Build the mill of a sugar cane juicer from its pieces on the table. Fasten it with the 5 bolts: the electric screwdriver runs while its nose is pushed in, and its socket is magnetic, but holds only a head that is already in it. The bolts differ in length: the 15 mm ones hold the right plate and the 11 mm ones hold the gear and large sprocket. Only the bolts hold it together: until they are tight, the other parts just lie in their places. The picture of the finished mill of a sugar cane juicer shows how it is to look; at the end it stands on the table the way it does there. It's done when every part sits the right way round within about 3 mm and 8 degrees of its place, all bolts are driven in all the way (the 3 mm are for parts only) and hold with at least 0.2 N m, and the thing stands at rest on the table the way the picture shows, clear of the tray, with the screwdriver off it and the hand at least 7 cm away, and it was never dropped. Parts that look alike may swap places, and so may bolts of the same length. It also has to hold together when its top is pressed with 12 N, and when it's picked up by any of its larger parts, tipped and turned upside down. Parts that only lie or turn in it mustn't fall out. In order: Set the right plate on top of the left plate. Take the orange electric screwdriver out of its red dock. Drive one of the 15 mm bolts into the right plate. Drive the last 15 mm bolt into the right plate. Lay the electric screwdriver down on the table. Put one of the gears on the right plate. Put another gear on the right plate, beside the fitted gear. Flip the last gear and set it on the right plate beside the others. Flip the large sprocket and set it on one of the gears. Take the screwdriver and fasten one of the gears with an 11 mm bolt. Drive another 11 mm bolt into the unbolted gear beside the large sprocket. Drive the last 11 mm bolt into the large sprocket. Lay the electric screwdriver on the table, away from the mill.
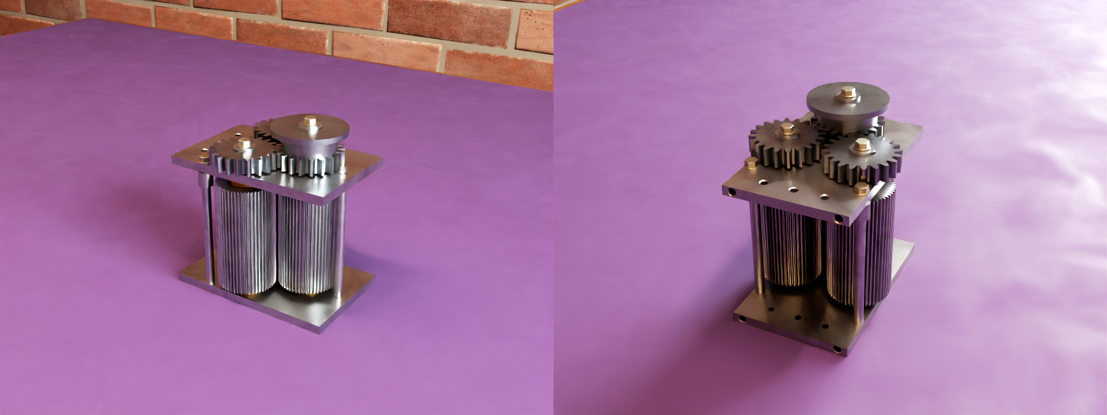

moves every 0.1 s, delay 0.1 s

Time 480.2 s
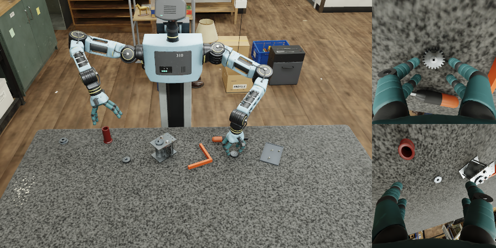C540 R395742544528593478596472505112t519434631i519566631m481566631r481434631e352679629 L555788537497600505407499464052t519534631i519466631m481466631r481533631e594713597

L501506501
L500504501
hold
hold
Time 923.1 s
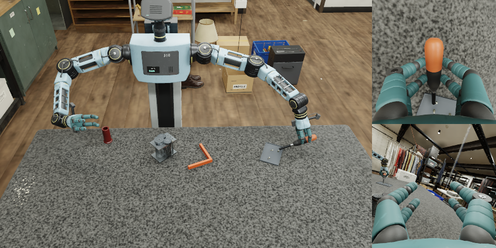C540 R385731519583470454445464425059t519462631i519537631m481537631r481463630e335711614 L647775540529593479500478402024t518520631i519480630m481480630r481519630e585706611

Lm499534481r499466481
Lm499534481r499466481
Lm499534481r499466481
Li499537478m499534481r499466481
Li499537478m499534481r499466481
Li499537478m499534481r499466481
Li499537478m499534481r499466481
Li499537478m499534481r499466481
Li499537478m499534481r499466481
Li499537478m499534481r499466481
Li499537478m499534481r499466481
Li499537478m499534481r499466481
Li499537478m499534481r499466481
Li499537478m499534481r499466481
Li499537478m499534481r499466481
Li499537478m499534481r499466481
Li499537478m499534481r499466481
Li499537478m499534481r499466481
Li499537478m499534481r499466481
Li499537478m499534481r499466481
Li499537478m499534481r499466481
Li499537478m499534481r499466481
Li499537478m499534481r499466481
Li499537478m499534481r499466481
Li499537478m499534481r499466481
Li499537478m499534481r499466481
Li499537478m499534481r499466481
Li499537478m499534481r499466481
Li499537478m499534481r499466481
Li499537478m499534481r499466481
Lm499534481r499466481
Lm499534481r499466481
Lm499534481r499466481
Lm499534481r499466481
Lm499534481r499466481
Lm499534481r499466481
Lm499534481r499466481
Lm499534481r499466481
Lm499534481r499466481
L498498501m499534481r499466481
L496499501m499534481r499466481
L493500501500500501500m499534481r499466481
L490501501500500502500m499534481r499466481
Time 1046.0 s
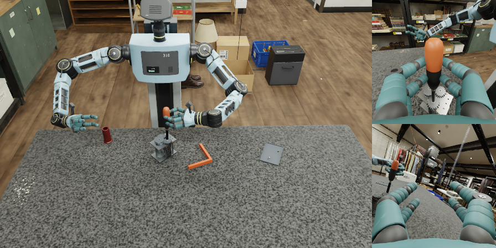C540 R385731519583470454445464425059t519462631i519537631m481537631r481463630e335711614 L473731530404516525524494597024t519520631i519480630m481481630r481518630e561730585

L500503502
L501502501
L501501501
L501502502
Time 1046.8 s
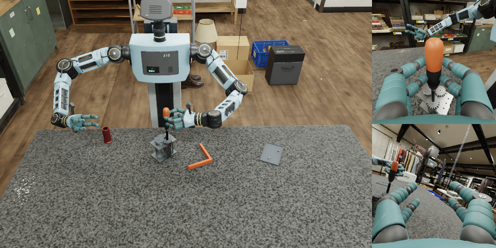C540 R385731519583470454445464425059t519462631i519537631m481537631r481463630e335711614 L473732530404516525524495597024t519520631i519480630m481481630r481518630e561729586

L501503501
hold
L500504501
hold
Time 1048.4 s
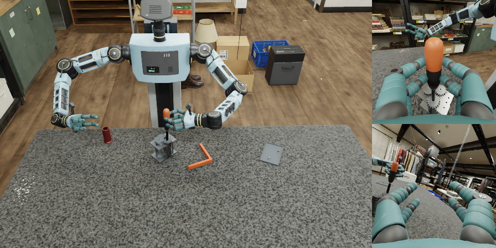C540 R385731519583470454445464425059t519462631i519537631m481537631r481463630e335711614 L473734530404516524524495597024t519520631i519480630m481481630r481518630e561730586

L500504501r501468483
Lr501468483
Lr501468483
Lr501468483
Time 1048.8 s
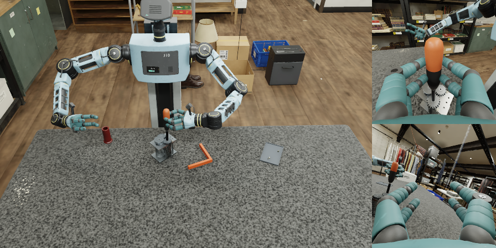C540 R385731519583470454445464425059t519462631i519537631m481537631r481463630e335711614 L473734530404516524524495597024t519520631i519480630m481481630r481518630e561730586

Lr501468483
Lr501468483
Lr501468483
Lr501468483
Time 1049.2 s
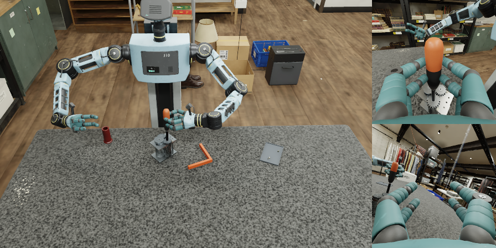C540 R385731519583470454445464425059t519462631i519537631m481537631r481463630e335711614 L473734530404516524524495597024t519520631i519480630m481481630r481518630e561730586

Lr501468483
Lr501468483
Lr501468483
Lr501468483
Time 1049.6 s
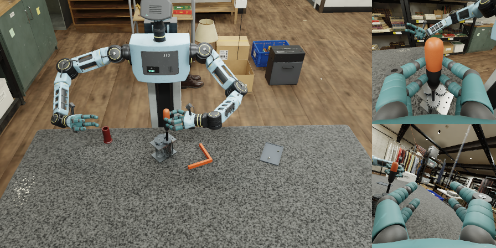C540 R385731519583470454445464425059t519462631i519537631m481537631r481463630e335711614 L473734530404516524524495597024t519520631i519480630m481481630r481518630e561730586

Lr501468483
Lr501468483
Lr501468483
Li501536478m501531484r501467482
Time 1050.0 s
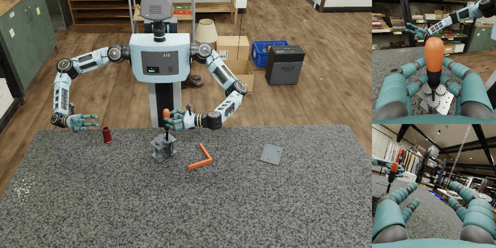C540 R385731519583470454445464425059t519462631i519537631m481537631r481463630e335711614 L473734530404517524524495597008t519514629i519490626m481492626r481509628e561730586

Lt500478489i500526486m500523486r500474484
Lt500484492i500516493m500520488r500477486
Lt500488495i500511496m500516492r500482490
Lt500490497i500508498m500512495r500486494
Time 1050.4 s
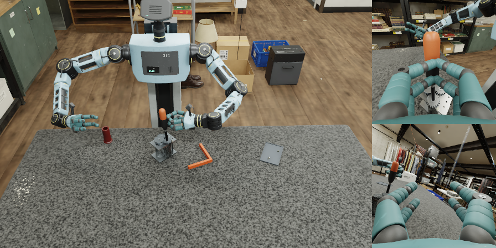C540 R385731519583470454445464425059t519462631i519537631m481537631r481463630e335711614 L473735530404516525524495597000t519508628i519498624m481495626r481505627e561730586

Lt500488495i500511496m500514493r500484492
Lt500487494i500513494m500516492r500482490
Lt500485492i500515492m500518490r500480488
Li500516491m500519489r500479487
Lt500484491i500517490m500520488r500478486
Lt500486493i500514492m500517490r500481489
Lt500500499i500498501m500502499r500497498
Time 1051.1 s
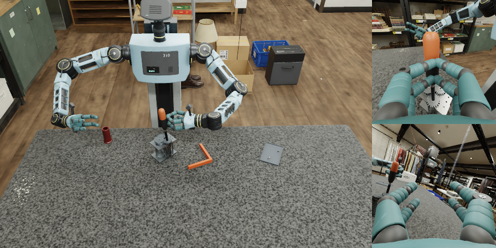C540 R385731519583470454445464425059t519462631i519537631m481537631r481463630e335711614 L473735530404516525524495597000t519507629i519498625m481495627r481506627e561730586

Lt500519502i500477505m500480504r500519503
Lt500522503i500468506m500471505r500528504
Lt500523502i500469505r500526503
Li500472502m500484501r500516501
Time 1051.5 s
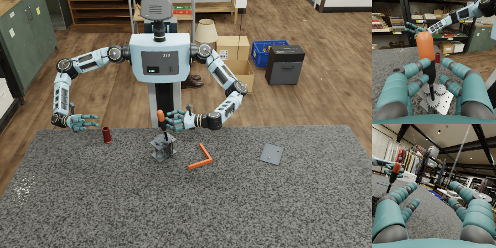C540 R385731519583470454445464425059t519462631i519537631m481537631r481463630e335711614 L473735530404516525524495597030t519525631i519479630m481477631r481523631e561730586

Lt500506500i500489501
Li500498500
L502499501i500503500
L504499500
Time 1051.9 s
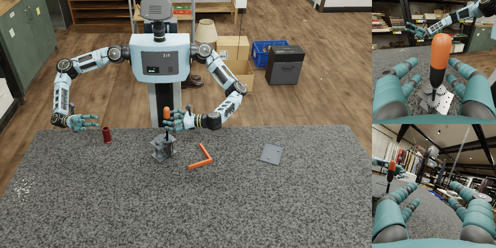C540 R385731519583470454445464425059t519462631i519537631m481537631r481463630e335711614 L473735530404516525524495597055t519534631i519463631m481467631r481534631e561730586

L508499499
L513498498
L517497497
L519497497
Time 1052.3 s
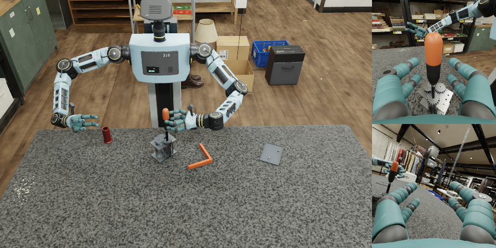C540 R385731519583470454445464425059t519462631i519537631m481537631r481463630e335711614 L476734530404516525524494597053t519534631i519465631m481466631r481534631e561730586

L517497497
L513498498
L509498499
hold
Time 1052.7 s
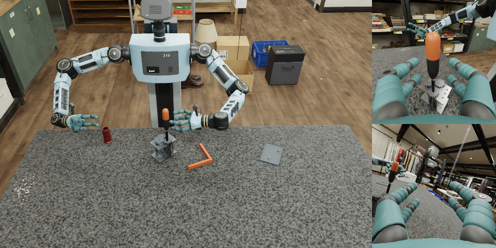C540 R385731519583470454445464425059t519462631i519537631m481537631r481463630e335711614 L481734528404516525524495597053t519534631i519465631m481466631r481534631e563729587

hold
hold
hold
hold
